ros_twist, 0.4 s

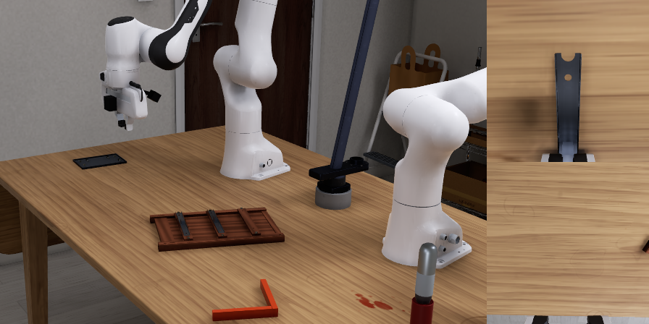R 471 -333 219, 0 0 -100, -2 100 0, 28. L 137 776 20, 0 -1 -100, 2 100 -1, 7. Camera 1359 1529 774, -54 -78 -31, -83 56 2

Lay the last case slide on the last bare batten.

right_twist: {linear: {x: -0.014, y: -0.114, z: -0.053}, angular: {x: 0.00, y: 0.00, z: 0.47}}
right_gripper: {position: 0.028}
left_twist: {linear: {x: 0.007, y: -0.023, z: 0.095}, angular: {x: 0.00, y: 0.00, z: -0.18}}
left_gripper: {position: 0.000}
